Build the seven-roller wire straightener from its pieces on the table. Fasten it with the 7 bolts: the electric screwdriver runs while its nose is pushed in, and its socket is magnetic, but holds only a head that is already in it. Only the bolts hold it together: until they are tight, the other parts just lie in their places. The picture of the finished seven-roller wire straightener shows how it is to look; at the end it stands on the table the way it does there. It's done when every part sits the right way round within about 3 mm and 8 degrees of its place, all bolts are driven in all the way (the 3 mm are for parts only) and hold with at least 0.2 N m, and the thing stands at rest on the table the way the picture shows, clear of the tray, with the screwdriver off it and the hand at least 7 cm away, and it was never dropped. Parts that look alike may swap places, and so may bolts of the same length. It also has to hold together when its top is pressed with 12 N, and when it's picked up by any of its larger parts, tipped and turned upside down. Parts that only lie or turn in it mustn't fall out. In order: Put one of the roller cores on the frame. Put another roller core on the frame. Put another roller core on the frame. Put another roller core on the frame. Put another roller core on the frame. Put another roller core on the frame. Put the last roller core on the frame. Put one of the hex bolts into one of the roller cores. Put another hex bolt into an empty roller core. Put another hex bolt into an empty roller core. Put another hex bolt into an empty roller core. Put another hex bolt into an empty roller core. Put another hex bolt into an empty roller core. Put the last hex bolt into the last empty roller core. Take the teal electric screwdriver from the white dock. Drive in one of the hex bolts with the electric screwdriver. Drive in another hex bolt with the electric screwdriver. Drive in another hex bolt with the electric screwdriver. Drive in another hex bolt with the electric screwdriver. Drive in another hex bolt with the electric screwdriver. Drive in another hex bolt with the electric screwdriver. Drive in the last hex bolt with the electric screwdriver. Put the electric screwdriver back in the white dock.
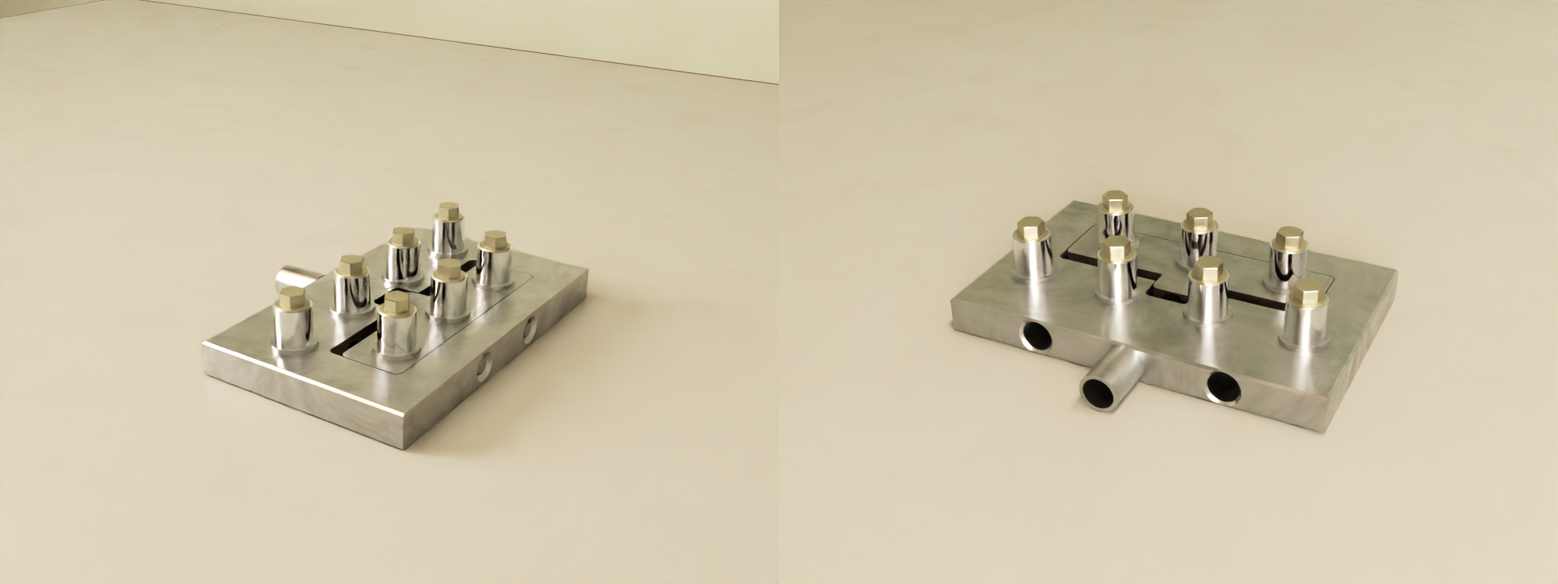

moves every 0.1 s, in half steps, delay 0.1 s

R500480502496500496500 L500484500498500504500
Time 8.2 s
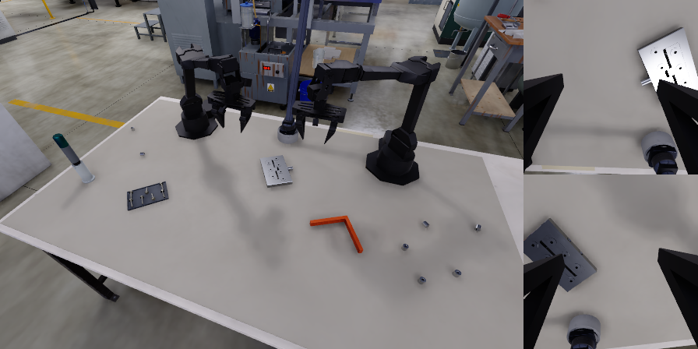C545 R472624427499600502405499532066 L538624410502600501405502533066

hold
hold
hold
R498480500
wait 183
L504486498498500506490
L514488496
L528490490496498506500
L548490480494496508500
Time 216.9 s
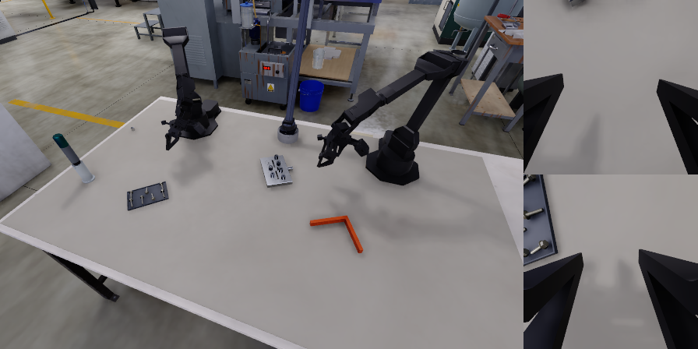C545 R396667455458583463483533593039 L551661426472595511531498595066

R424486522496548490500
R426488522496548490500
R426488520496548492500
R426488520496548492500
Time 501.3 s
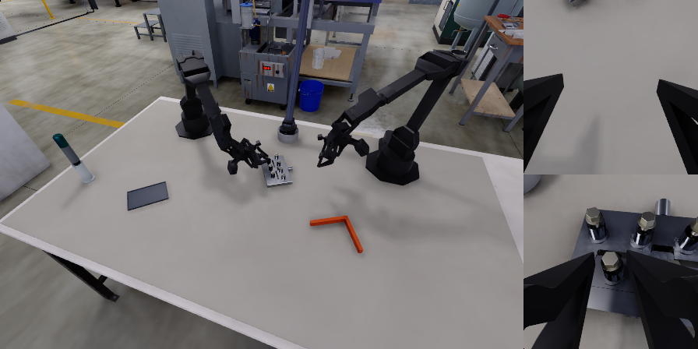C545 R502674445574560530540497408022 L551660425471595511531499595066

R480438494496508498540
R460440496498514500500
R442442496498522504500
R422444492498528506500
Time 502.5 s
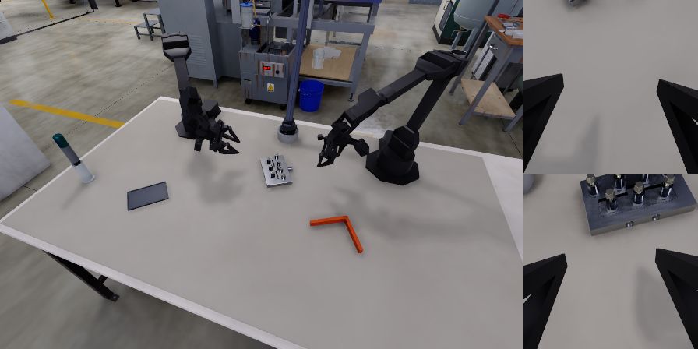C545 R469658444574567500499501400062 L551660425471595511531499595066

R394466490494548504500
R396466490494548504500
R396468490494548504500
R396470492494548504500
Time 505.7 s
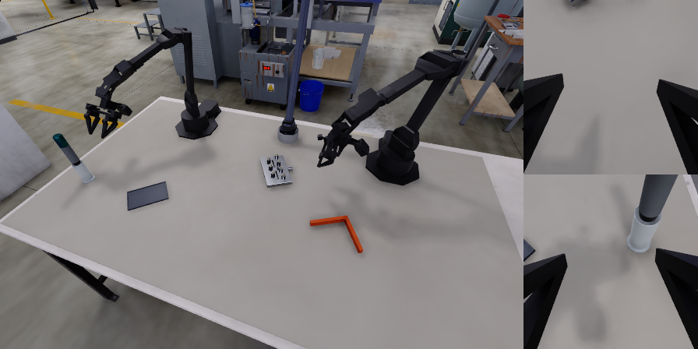C545 R332643444470569435409499540062 L551660425471595511531499595066

R428492466496514504500
R448492460
R464492456
R478490460
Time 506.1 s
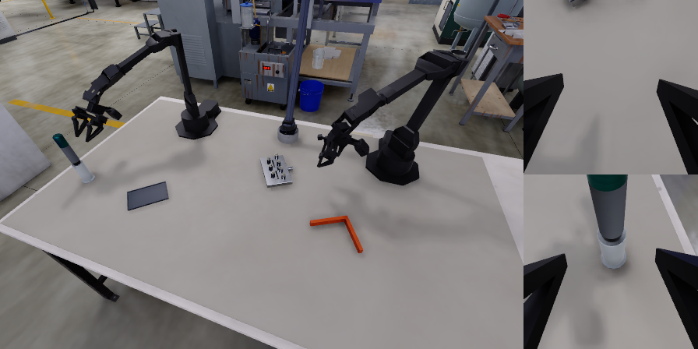C545 R320645441464569437413499549062 L551660425471595511531499595066

R484488470
R488484480
hold
hold
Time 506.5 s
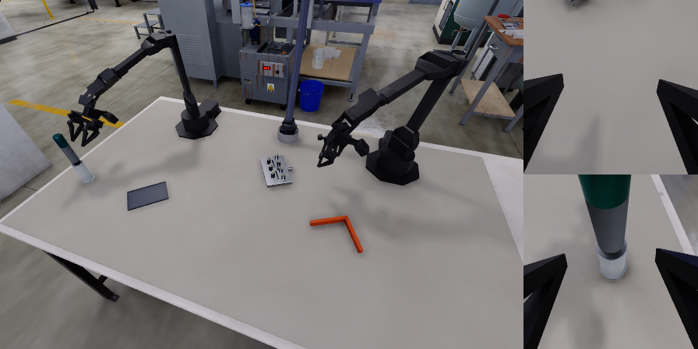C545 R318646438464570438413499549062 L551660425471595511531499595066

hold
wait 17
R494478488
R492478482
R486478472
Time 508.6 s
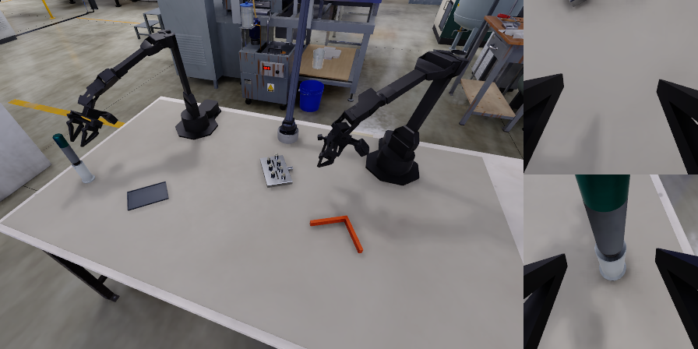C545 R318646437464569438413499549062 L551660425471595511531499595066

R480478462
R476478452496498504500
R472476446
R472476446
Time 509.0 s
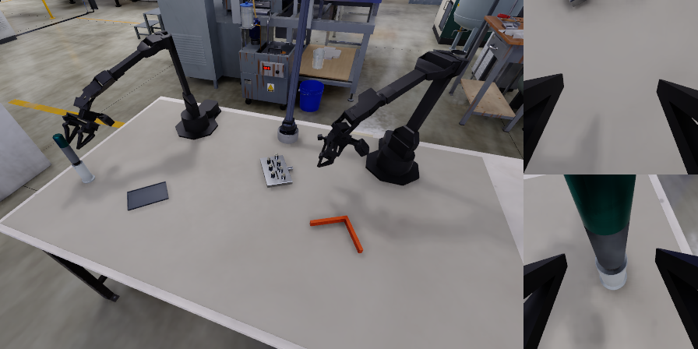C545 R315646433464569437413499549062 L551660425471595511531499595066

R474476450
R480478460
hold
R492478482496500504460
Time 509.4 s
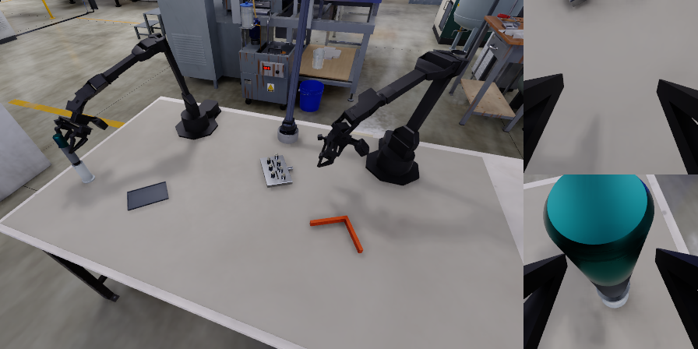C545 R312646427465569437413499549062 L551660425471595511531499595066

R494476486496500504460
R496476488496500504460
R498476490496500506460
R498476490496500504460
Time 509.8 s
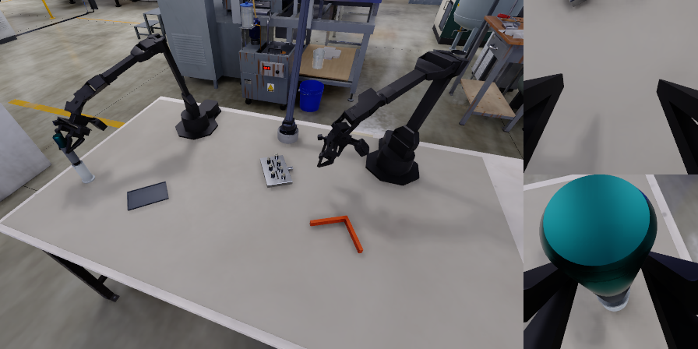C545 R312646426464570438413499549036 L551660425471595511531499595066

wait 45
R496458492492500508500
R492432494490500510500
R492416496488502512500
R490402498
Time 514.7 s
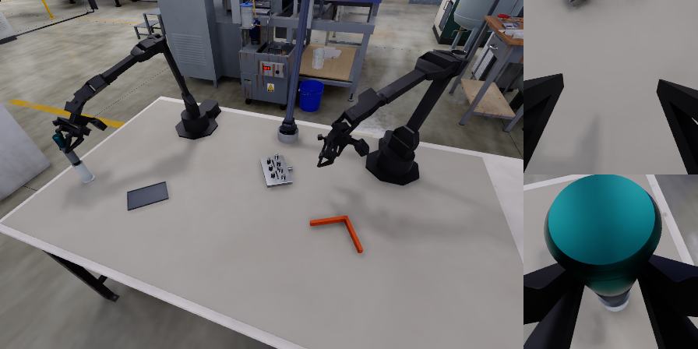C545 R312646426465570438413499549031 L551660425471595511531499595066

R492390500488502512500
R492382500488500512500
R494372502
R496364504490500510500
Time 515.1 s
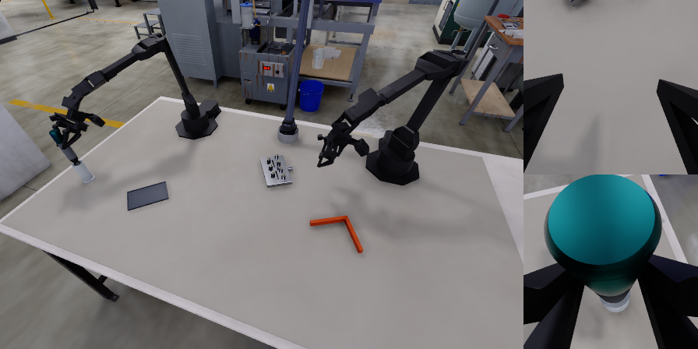C545 R312641426465569437413500549031 L551660425471595511531499595066

R498354504490500510500
R502350502490498512500
R508352500
R518356500
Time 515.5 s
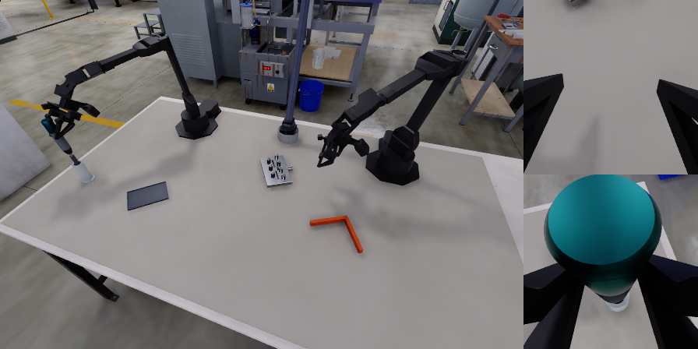C545 R312627426466569436412501547031 L551660425471595511531499595066

R536372502490498512500
R558392504
R580408506490496512500
R598418510488494512500
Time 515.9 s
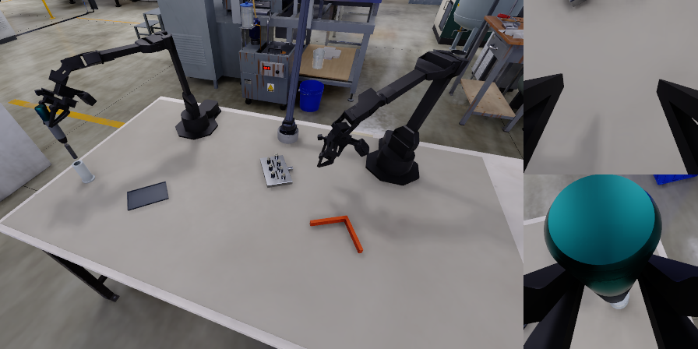C545 R315617426465568436412500547031 L551660425471595511531499595066

R616432512486492514500
R630440514482492516500
R640448516480490518500
R646454516478486518500
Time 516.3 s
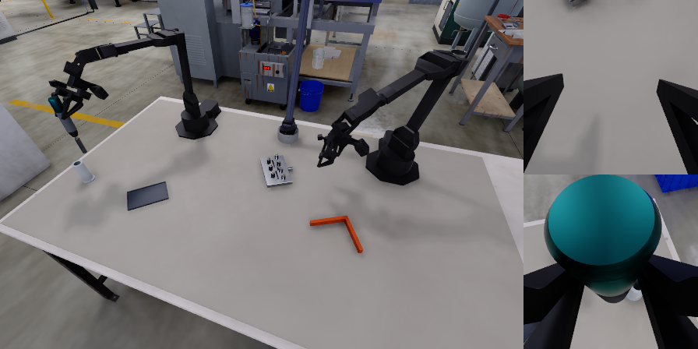C545 R330611428465565432411498545031 L551660425471595511531499595066

R646460518478484516500
R646466520478482514500
R646470520480480510500
R648472520482476508500
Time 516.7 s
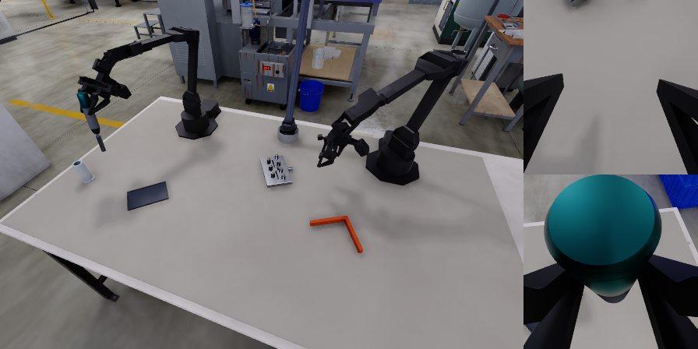C545 R353609430467557425407496538031 L551660425471595511531499595066

R648474520484472506500
R648476520486470504500
R648482520488468502500
R650486520492466500500
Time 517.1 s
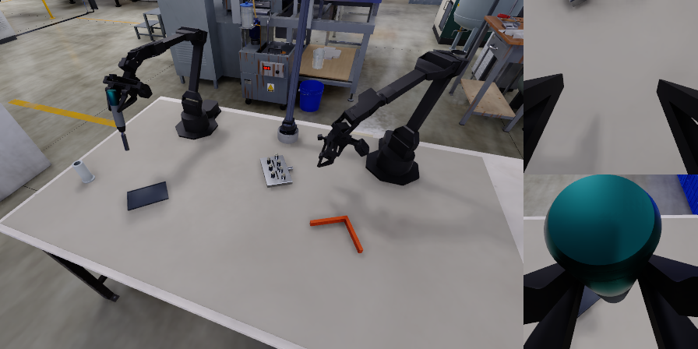C545 R375609433477553418403496524031 L551660425471595511531499595066

R650490522494462500500
R650490524494460498500
R650492524496458498500
R652492522496458498500
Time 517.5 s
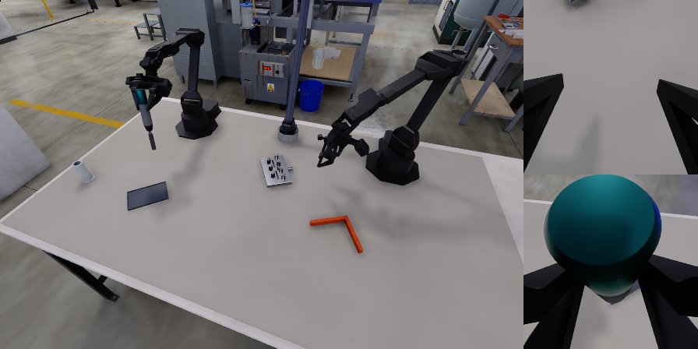C545 R399610436494553415400498505031 L551660425471595511531499595066

R654488518498456498500
R654484514498456498500
R652484514500456498500
R652484514502458498500
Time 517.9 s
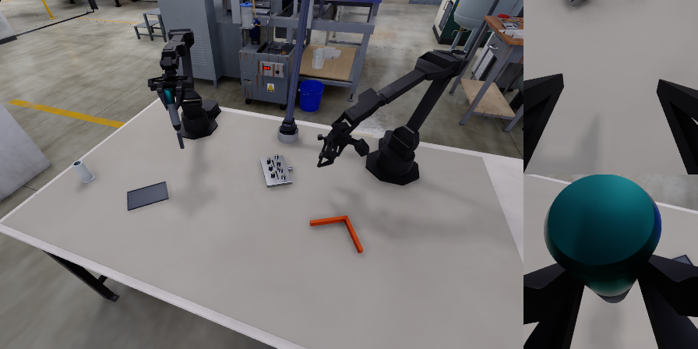C545 R422612439515554417402500482031 L551660425471595511531499595066

R652482514502460498500
R652482514502460500500
R650484514504462500500
R648488516504466502500
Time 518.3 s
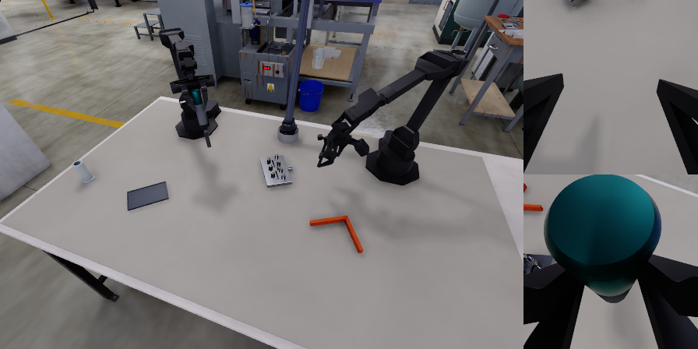C545 R446614442532559426408502461031 L551660425471595511531499595066

R648490520504468502500
R650494522504470502500
R650496522502474502500
R652498520502478502500
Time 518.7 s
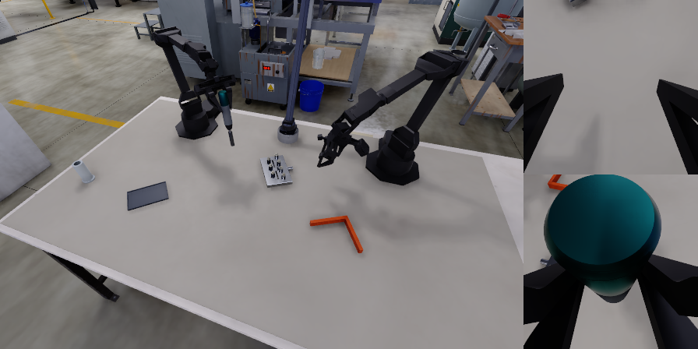C545 R468618445543564436416502446031 L551660425471595511531499595066

R650500520500480502500
R648500520498482502500
R636498518498484500500
R624498516496486498500
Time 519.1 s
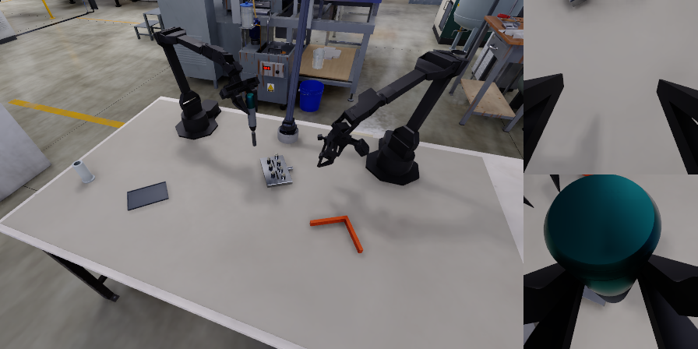C545 R493623449547569445423501436031 L551660425471595511531499595066

R604496514
R586498510494494494500
R566500506494494494500
R548504504494496496500
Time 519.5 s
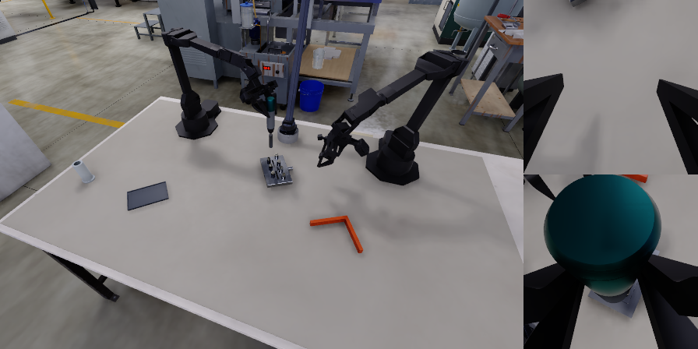C545 R506628451547571447426500433031 L551660425471595511531499595066

R530504502496496496500
R518500500
R512494500496498494500
R506494500
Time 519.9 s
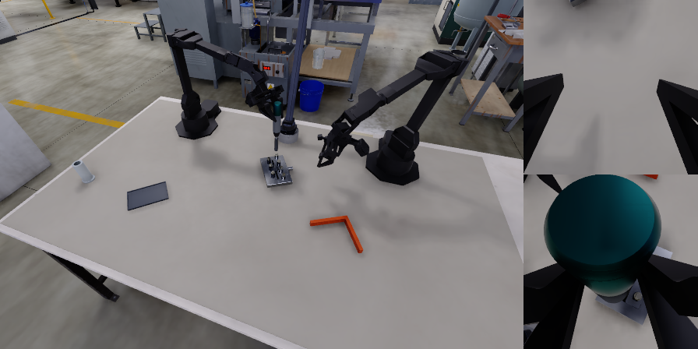C545 R511632452548571448427499432031 L551660425471595511531499595066

hold
R506486500
hold
hold
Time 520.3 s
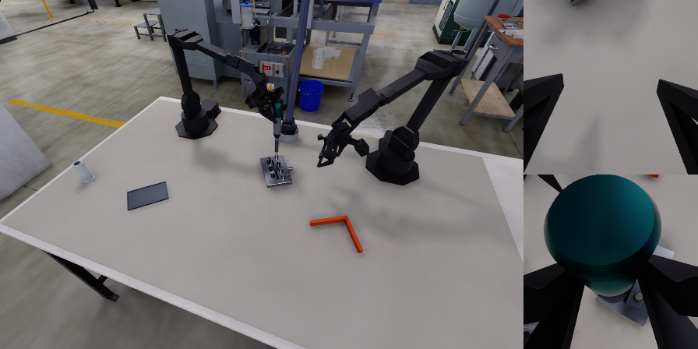C545 R511634452547571448426499432031 L551660425471595511531499595066

hold
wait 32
R506478496496500494500
R508476494496502494500
R508480492498504494500
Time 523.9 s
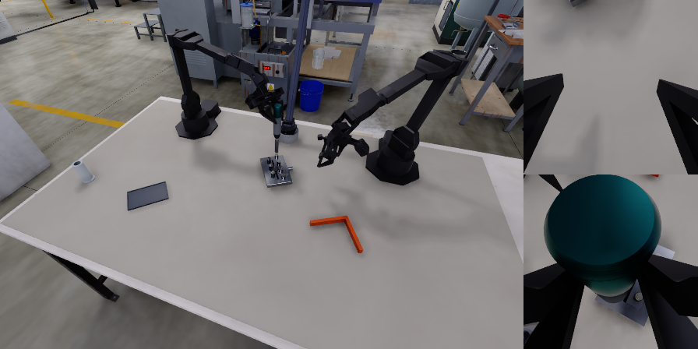C545 R511634452547571448426499432031 L551660425471595511531499595066

R508480492
R510480492
R510476494
R510476494
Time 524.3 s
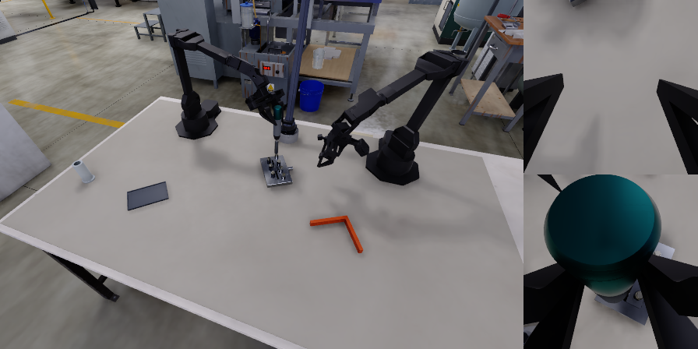C545 R511636451546572448425500433031 L551660425471595511531499595066

R510478494496500494500
R508482494498500496500
R506488496
R504488496
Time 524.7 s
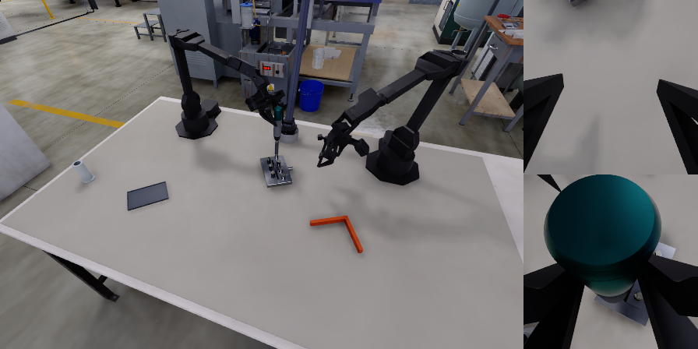C545 R512637451546572448425500434031 L551660425471595511531499595066

hold
R502488496498500498500
R502488496
hold
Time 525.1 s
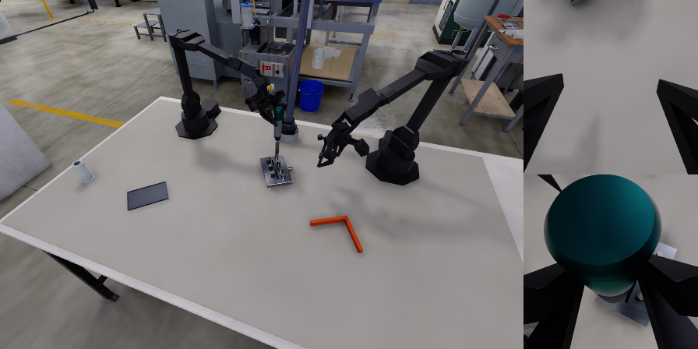C545 R512637451546572448425500434031 L551660425471595511531499595066

hold
R502486496
R502468496496500494500
R504448498494498490500
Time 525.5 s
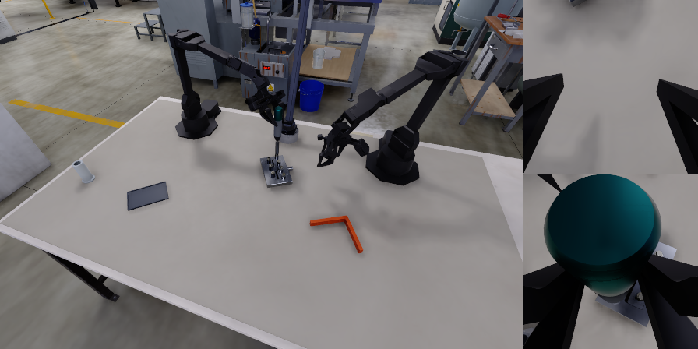C545 R512637451546572448425500434031 L551660425471595511531499595066

R504440498492496488500
R504438498
R504438498
R504438498
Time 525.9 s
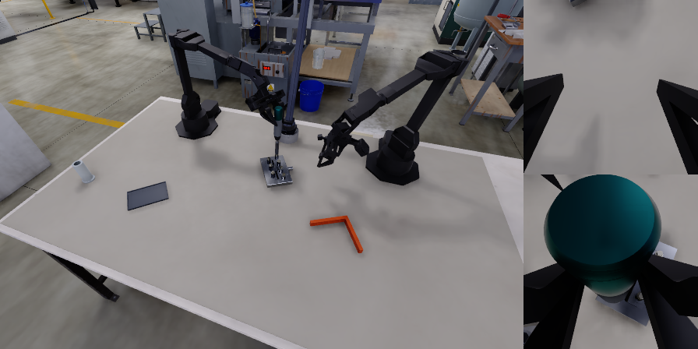C545 R512636452547572449426500433031 L551660425471595511531499595066

hold
hold
hold
hold
hold
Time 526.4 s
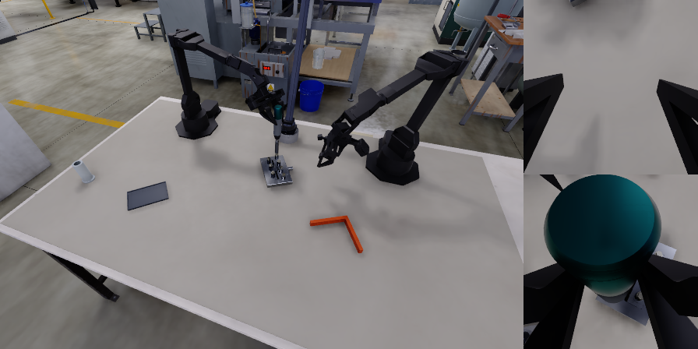C545 R512636452547572449426500433031 L551660425471595511531499595066

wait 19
R504446496
hold
hold
hold
R504446496
hold
hold
hold
hold
hold
hold
hold
hold
hold
R504454496
R506468494496502492500
R506476492
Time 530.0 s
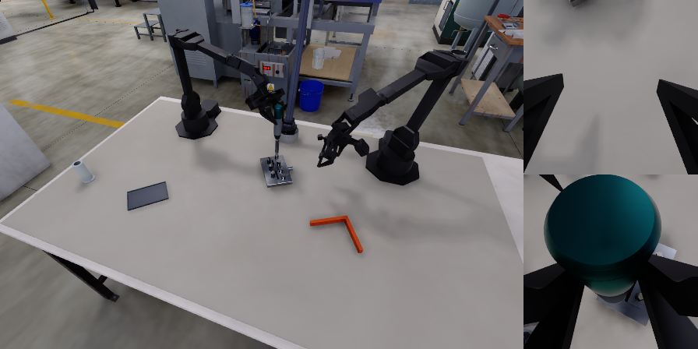C545 R512635452547572448426500433031 L551660425471595511531499595066

R506478492498504494500
R506478492496504494500
R506478492
R508476494
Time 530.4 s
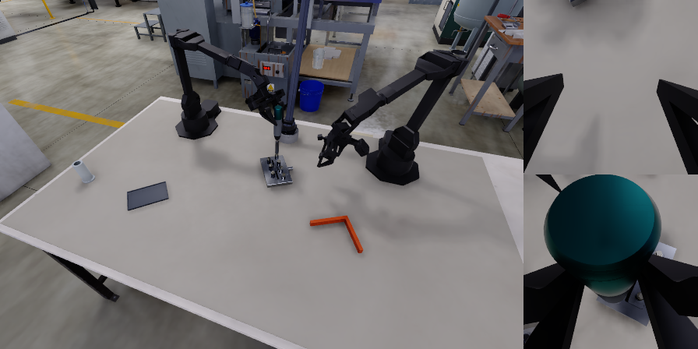C545 R512636451546572448425501434031 L551660425471595511531499595066

R510478496496500494500
R510482496498498496500
R508488498
R506486498498498496500
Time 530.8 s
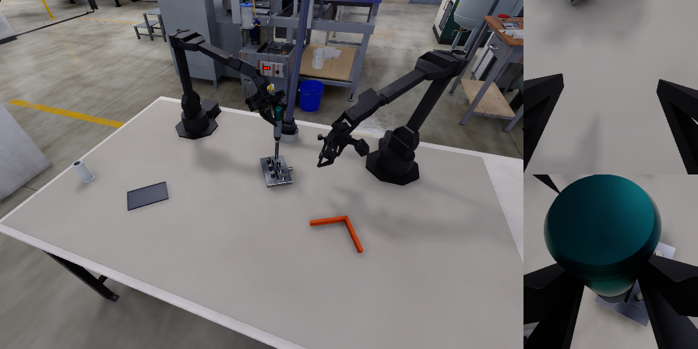C545 R512637451545572448424500435031 L551660425471595511531499595066

hold
R502486498498500498500
hold
hold
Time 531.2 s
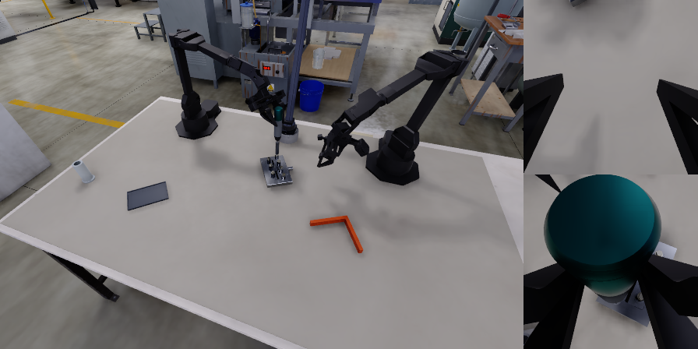C545 R512637451546572448425501434031 L551660425471595511531499595066

hold
R504478498496500496500
R504458500494498492500
R504444502492498488500
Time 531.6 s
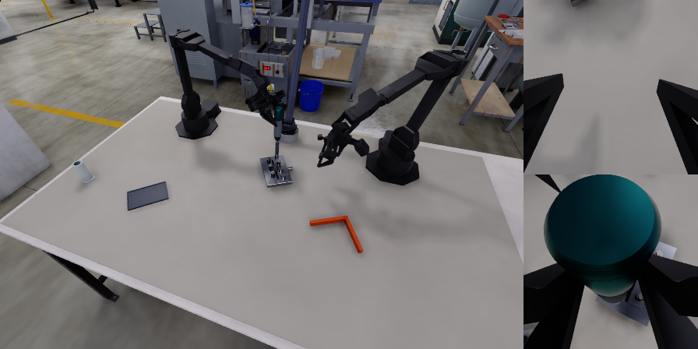C545 R512637451546572448424500434031 L551660425471595511531499595066

R504440502492496488500
R504438502
R504440502492496488500
R504444500
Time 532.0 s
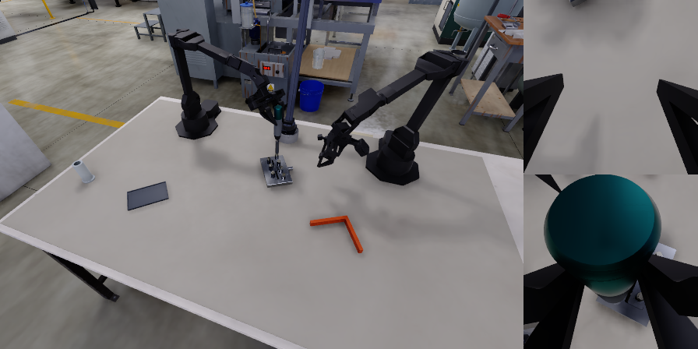C545 R512636451546572448425501434031 L551660425471595511531499595066

hold
hold
hold
hold
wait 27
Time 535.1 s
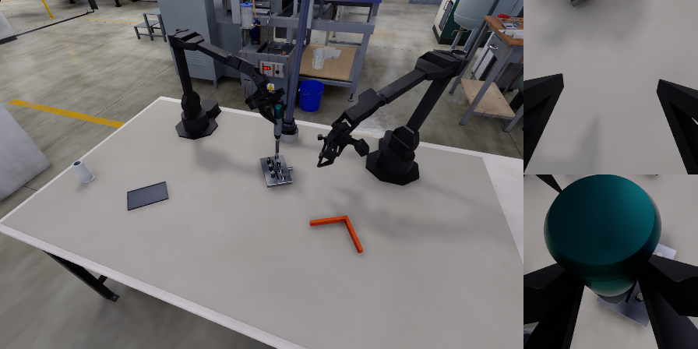C545 R512635452547571448425501433031 L551660425471595511531499595066

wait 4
R504454498
R506466498494498492500
R506478496496498496500
R506480496
R506482496
R506482496
R506480496
R506482496496500496500
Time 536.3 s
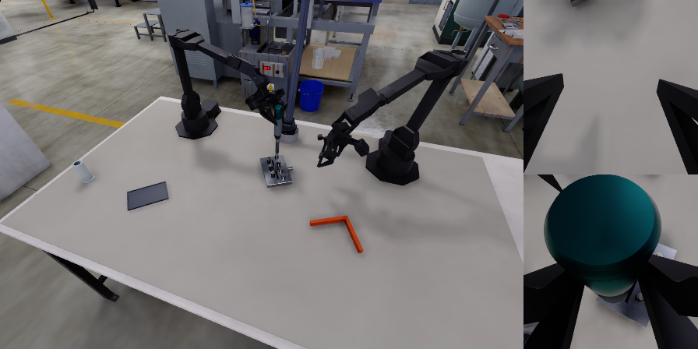C545 R512636452547572448426500433031 L551660425471595511531499595066

R506486496
R504490496498500498500
R504492498
hold
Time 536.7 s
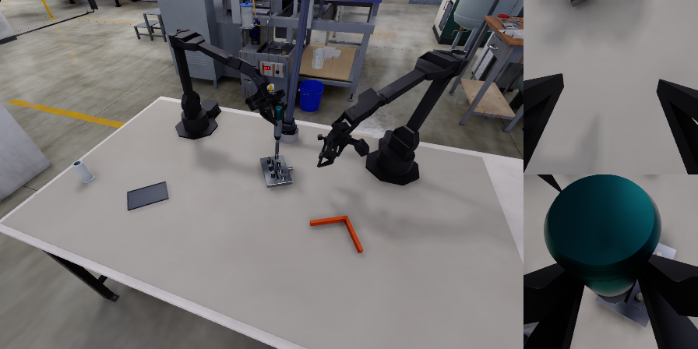C545 R512636451546572448426500433031 L551660425471595511531499595066

hold
hold
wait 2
R502488498
R500496500500500498500
